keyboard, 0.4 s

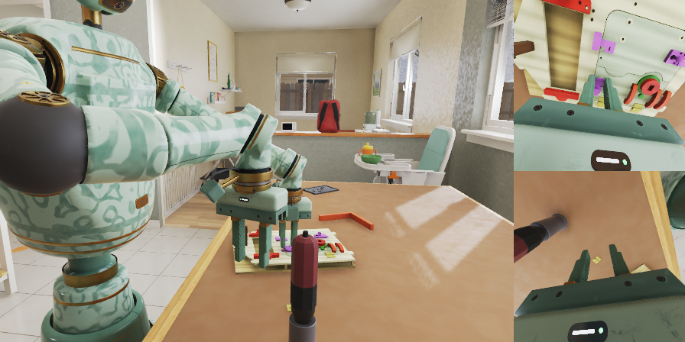R -8 257 529, 0 100 0, -88 0 48, 36. L 84 370 842, 0 100 0, 99 0 11, 17. Base. Camera 410, 0 20 98, 100 0 0

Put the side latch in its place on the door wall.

L> a2 f2 w1 x8
